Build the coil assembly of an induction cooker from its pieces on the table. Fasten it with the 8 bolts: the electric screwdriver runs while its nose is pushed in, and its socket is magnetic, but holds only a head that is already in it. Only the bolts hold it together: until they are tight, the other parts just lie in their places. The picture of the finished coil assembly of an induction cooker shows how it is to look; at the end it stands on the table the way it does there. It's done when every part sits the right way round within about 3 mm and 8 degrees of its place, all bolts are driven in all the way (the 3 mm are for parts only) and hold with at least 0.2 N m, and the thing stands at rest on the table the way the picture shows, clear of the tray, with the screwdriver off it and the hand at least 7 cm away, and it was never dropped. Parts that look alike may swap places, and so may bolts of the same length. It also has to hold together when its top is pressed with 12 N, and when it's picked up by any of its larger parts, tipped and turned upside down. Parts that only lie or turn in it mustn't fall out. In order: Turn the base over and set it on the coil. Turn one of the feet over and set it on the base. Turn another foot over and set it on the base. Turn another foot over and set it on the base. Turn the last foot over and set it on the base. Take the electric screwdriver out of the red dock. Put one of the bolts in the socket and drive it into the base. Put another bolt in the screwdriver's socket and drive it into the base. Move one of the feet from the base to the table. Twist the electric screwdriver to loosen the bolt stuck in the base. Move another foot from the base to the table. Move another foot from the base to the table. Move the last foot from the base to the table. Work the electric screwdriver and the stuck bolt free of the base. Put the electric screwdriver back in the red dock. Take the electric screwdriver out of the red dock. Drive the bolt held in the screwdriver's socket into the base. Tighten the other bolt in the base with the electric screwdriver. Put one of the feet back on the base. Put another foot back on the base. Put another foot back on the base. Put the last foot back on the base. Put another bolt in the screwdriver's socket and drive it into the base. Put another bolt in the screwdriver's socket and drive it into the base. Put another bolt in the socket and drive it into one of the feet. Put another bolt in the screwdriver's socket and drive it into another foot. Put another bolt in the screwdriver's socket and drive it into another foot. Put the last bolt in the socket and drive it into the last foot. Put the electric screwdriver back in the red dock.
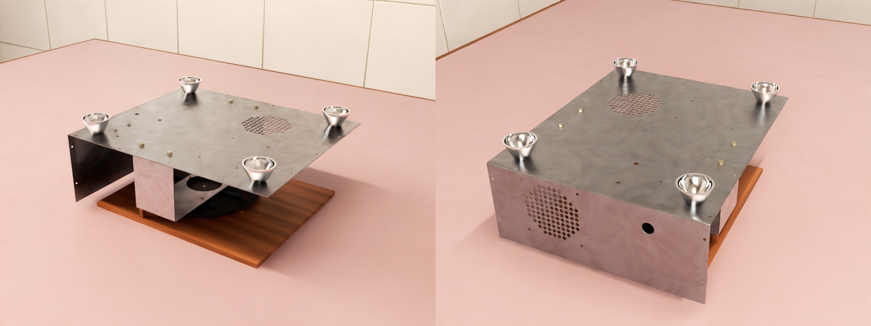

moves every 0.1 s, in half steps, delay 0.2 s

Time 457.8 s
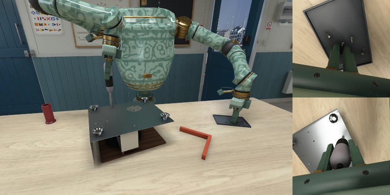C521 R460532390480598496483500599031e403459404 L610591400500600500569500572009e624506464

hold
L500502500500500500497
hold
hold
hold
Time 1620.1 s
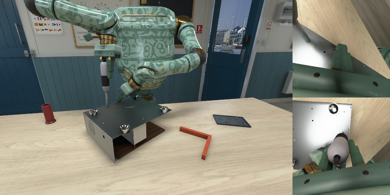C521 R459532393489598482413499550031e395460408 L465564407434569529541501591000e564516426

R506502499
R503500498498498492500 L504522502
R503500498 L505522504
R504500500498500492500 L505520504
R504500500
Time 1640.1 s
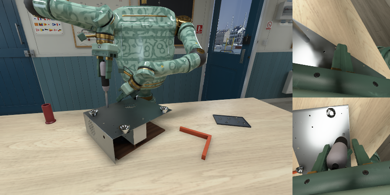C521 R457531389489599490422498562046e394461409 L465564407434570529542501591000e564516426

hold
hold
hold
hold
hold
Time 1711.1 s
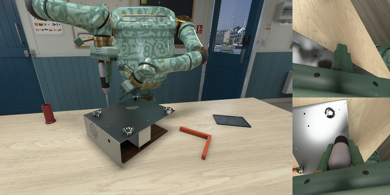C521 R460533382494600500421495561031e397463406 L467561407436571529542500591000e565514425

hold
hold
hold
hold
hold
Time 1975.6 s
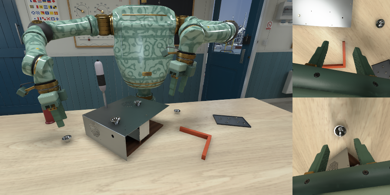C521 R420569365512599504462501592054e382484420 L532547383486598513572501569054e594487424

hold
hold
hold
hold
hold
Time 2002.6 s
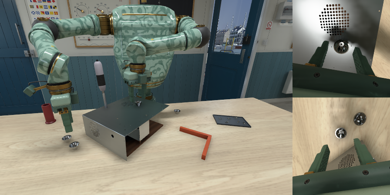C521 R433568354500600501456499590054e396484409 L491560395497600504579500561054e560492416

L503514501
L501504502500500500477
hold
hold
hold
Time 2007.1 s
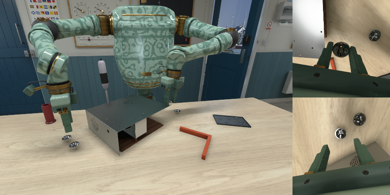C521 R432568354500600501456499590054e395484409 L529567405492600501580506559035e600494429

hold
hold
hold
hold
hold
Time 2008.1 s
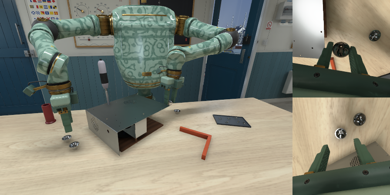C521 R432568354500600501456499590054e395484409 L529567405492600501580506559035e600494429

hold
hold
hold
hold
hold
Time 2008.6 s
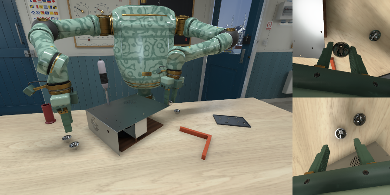C521 R432568354500600501456499590054e395484409 L529567405492600501580506559035e600494429

hold
hold
hold
hold
hold
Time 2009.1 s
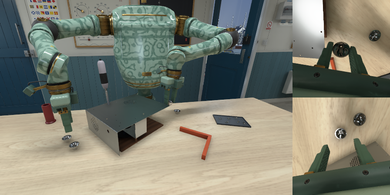C521 R432568354500600501456499590054e395484409 L529567405492600501580506559035e600494429

hold
hold
hold
hold
hold
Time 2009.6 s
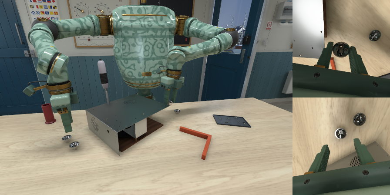C521 R432568354500600501456499590054e395484409 L529567405492600501580506559035e600494429

hold
hold
hold
hold
hold
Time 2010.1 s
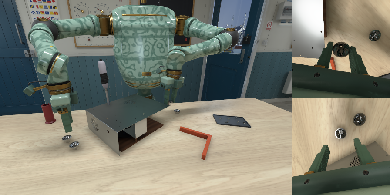C521 R432568354500600501456499590054e395484409 L529567405492600501580506559035e600494429

hold
hold
hold
hold
hold
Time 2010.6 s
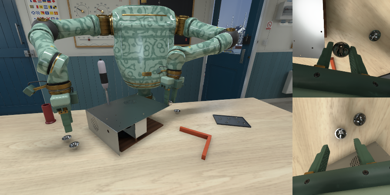C521 R432568354500600501456499590054e395484409 L529567405492600501580506559035e600494429

hold
hold
hold
hold
hold
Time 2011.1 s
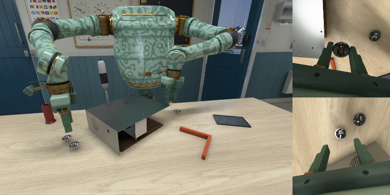C521 R432568354500600501456499590054e395484409 L529567405492600501580506559035e600494429

hold
hold
hold
hold
hold
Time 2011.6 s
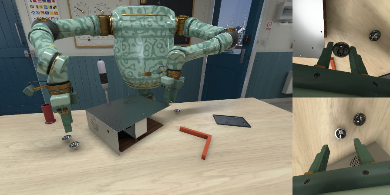C521 R432568354500600501456499590054e395484409 L529567405492600501580506559035e600494429

hold
hold
hold
hold
hold
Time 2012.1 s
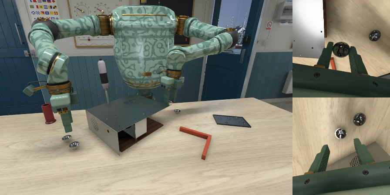C521 R432568354500600501456499590054e395484409 L529567405492600501580506559035e600494429

hold
hold
hold
hold
hold
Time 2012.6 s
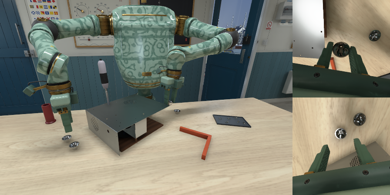C521 R432568354500600501456499590054e395484409 L529567405492600501580506559035e600494429

hold
hold
hold
hold
L501498502
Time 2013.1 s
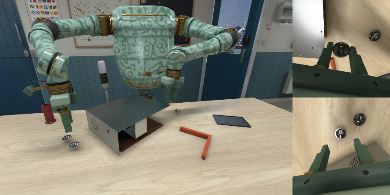C521 R432568354500600501456499590054e395484409 L529567405492600501580506559035e600494429

L511498503
L525498506
L540498513502500499500
L555498518502500496500
L560504518
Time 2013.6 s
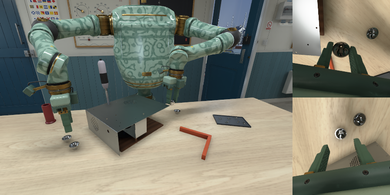C521 R432568354500600501456499590054e395484409 L536567407492600501580505559035e604493432

L556512516502500496500
L546530514502500496500
L532550511502500496500
L517556506502500496500
L505556501501500497500
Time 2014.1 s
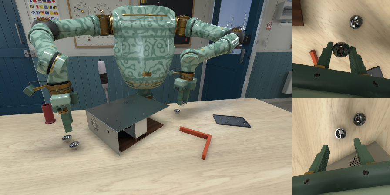C521 R432568354500600501456499590054e395484409 L548574411495600503581502559035e612495440

L502548499501500497500
L499538498
L500530500
L499522503
L500512500
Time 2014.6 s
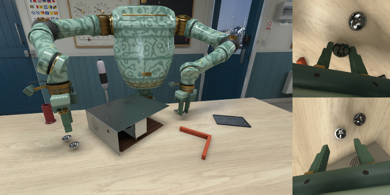C521 R432568354500600501456499590054e395484409 L549587411497600505580500559035e608502440

hold
hold
hold
hold
hold
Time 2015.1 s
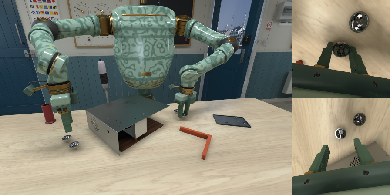C521 R432568354500600501456499590054e395484409 L549588411497600504581500559035e608503440

hold
hold
hold
hold
hold
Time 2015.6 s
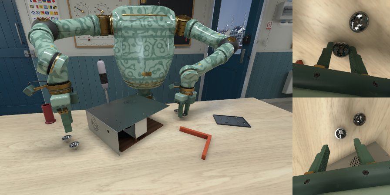C521 R432568354500600501456499590054e395484409 L549588411497600504581500559035e608503440

hold
hold
hold
hold
hold
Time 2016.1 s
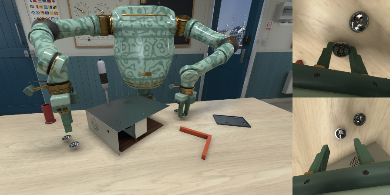C521 R432568354500600501456499590054e395484409 L549588411497600504581500559035e608503440

L498502501499500498500
L498504501
L499504503
L501504502
hold
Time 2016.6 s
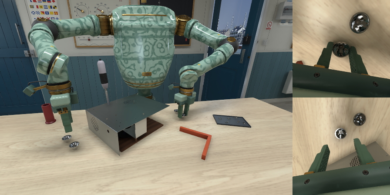C521 R432568354500600501456499590054e395484409 L548589411498600504581499559035e607503440

L500500500
hold
hold
hold
hold
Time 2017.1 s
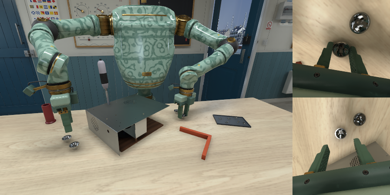C521 R432568354500600501456499590054e395484409 L549589411498600504581499559035e607503440

Le500508507
hold
L501500502497500499519
hold
L498500501500500500500
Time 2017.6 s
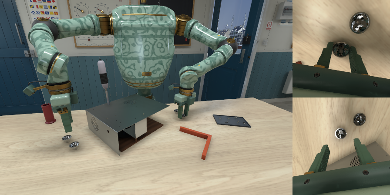C521 R432568354500600501456499590054e395484409 L549589411498600503581500559054e607504441

hold
L500498500
L500490500
L498480501
L498466504
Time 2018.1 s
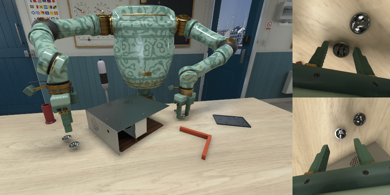C521 R432568354500600501456499590054e395484409 L548588411498600503581500559054e608504441

L498450504
L499434498
L502422496
L502414499
L500410500
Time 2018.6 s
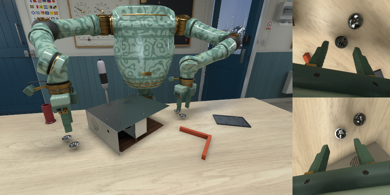C521 R432568354500600501456499590054e395484409 L548571410498600503581500559054e611496440

L501416502
L502430503
L501452502
L500468500
L500484500
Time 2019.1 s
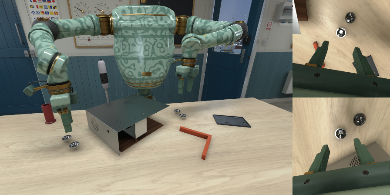C521 R432568354500600501456499590054e395484409 L548553411498600503580500559054e614484439

L499494503
hold
hold
L500500500
hold
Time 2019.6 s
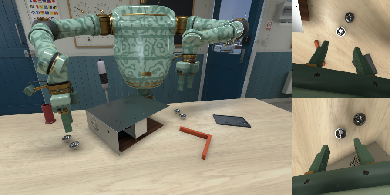C521 R432568354500600501456499590054e395484409 L548551411498600503580500559054e614482438

hold
hold
hold
hold
hold
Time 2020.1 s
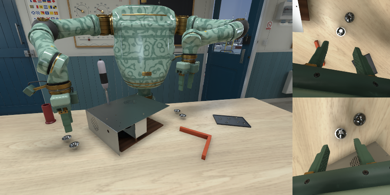C521 R432568354500600501456499590054e395484409 L548551411498600503580500559054e614483438

hold
hold
hold
hold
hold
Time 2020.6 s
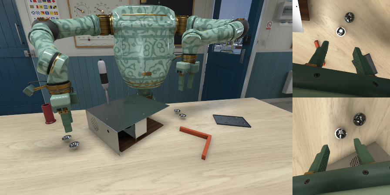C521 R432568354500600501456499590054e395484409 L548551411498600503580500559054e614483438

hold
hold
hold
hold
hold
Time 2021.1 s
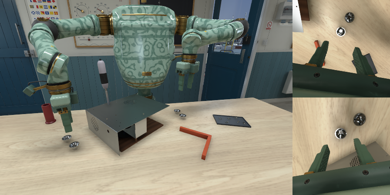C521 R432568354500600501456499590054e395484409 L548551411498600503580500559054e614483438

hold
hold
hold
hold
hold
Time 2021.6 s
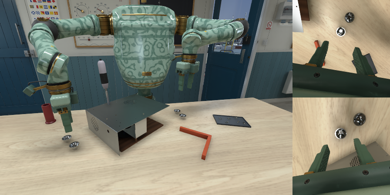C521 R432568354500600501456499590054e395484409 L548551411498600503580500559054e614483438

hold
hold
hold
hold
hold
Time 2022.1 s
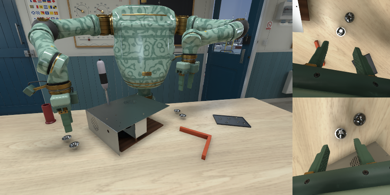C521 R432568354500600501456499590054e395484409 L548551411498600503580500559054e614483438

hold
hold
hold
hold
hold
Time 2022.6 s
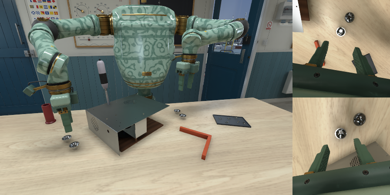C521 R432568354500600501456499590054e395484409 L548551411498600503580500559054e614483438

hold
hold
hold
hold
hold
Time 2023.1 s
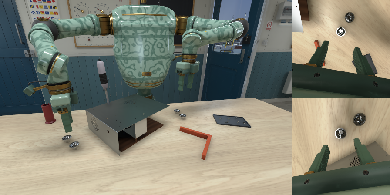C521 R432568354500600501456499590054e395484409 L548551411498600503580500559054e614483438

hold
hold
hold
hold
hold
